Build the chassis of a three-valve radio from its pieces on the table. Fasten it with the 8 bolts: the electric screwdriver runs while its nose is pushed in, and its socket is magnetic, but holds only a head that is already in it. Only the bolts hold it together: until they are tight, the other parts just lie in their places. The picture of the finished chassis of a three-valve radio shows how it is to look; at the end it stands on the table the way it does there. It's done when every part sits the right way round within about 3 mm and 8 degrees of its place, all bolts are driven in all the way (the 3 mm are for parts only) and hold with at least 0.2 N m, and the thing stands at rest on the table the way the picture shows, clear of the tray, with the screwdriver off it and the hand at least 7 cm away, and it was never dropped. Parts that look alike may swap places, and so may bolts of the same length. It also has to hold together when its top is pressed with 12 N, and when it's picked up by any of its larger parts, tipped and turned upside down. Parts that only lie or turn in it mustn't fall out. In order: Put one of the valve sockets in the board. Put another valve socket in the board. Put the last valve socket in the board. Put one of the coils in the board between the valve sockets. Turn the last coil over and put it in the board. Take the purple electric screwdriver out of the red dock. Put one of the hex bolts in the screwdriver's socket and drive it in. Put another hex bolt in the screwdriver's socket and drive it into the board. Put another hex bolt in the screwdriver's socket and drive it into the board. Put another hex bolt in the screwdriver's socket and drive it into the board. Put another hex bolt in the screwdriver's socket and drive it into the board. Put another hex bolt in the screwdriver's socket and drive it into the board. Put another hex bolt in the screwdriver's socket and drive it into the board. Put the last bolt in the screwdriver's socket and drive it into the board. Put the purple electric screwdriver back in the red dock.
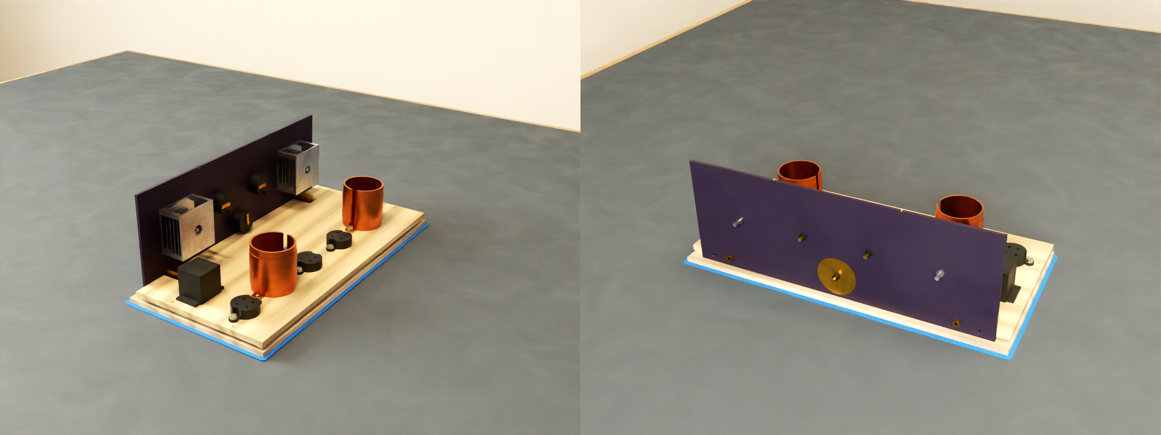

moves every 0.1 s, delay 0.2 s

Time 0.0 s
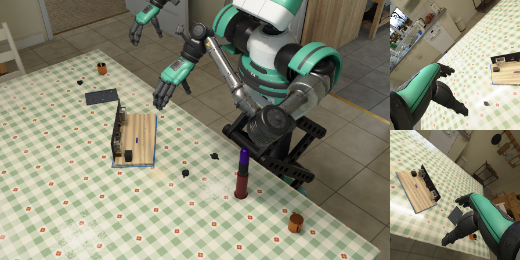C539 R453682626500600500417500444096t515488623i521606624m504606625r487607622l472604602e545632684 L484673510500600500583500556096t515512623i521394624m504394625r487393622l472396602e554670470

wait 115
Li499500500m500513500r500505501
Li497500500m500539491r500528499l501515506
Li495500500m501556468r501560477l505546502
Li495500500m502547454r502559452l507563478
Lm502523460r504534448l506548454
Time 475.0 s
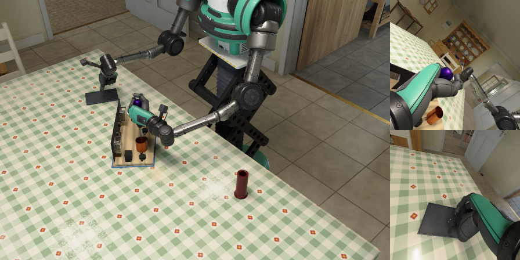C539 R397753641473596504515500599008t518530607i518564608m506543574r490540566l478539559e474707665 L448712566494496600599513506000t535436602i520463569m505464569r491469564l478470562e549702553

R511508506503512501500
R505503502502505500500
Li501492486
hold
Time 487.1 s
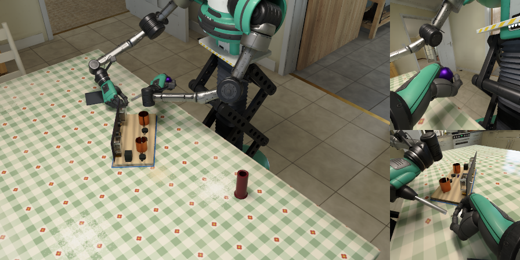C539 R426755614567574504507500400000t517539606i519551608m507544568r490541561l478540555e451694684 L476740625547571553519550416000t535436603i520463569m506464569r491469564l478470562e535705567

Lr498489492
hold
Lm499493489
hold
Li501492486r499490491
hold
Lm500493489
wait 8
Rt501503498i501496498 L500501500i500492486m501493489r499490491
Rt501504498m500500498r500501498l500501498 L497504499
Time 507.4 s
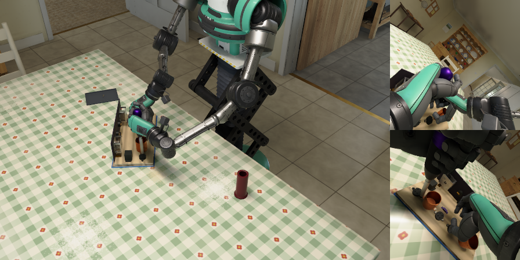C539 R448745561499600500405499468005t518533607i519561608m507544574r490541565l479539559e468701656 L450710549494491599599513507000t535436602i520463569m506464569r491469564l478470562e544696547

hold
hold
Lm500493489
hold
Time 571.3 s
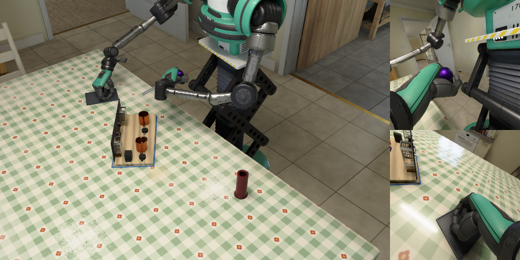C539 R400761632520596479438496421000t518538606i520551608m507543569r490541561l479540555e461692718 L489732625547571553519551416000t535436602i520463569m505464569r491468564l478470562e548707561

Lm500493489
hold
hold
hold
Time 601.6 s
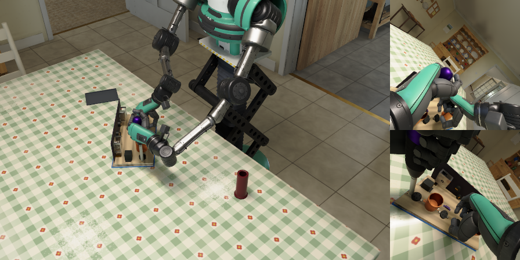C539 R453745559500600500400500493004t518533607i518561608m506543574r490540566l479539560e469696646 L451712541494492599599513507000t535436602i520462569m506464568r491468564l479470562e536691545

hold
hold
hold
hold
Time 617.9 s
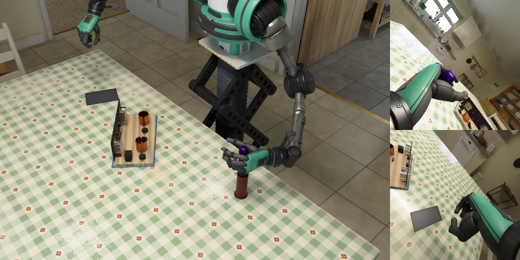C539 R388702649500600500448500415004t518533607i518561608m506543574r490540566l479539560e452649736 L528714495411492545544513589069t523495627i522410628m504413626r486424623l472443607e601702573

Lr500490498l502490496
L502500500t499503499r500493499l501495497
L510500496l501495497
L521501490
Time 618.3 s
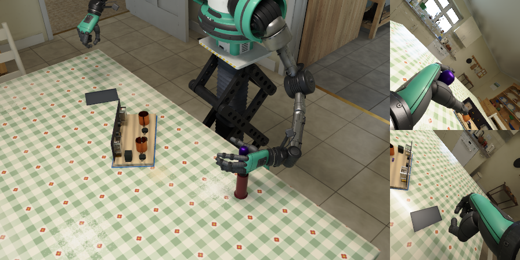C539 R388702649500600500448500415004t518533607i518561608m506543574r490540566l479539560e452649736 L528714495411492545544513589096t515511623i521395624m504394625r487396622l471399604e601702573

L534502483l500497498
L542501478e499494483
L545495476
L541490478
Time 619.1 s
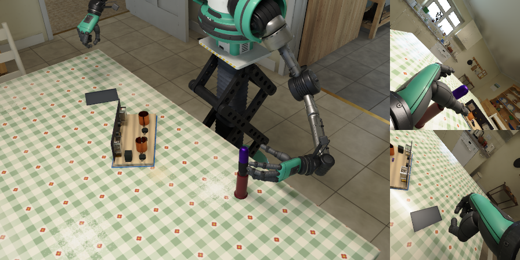C539 R388702649500600500448500415004t518533607i518561608m506543574r490540566l479539560e452649736 L555711482411492545543513589096t515512623i521394624m504393625r487393622l473399604e603696561

L500500500
hold
hold
hold
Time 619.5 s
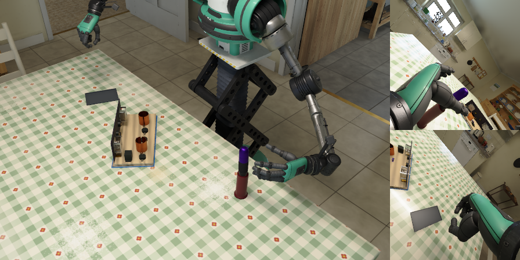C539 R388702649500600500448500415004t518533607i518561608m506543574r490540566l479539560e452649736 L556710481411492545544513589096t515512623i521394624m504393625r487393622l473399604e603695560

hold
hold
hold
hold
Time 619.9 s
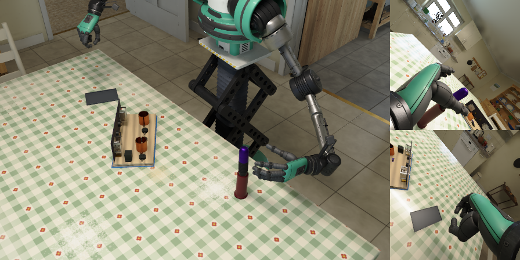C539 R388702649500600500448500415004t518533607i518561608m506543574r490540566l479539560e452649736 L556710481411492545544513589096t515512623i521394624m504393625r487393622l473399604e603695560

hold
hold
hold
hold
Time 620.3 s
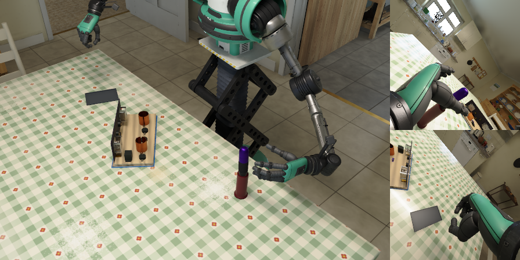C539 R388702649500600500448500415004t518533607i518561608m506543574r490540566l479539560e452649736 L556710481411492545544513589096t515512623i521394624m504393625r487393622l473399604e603695560

done
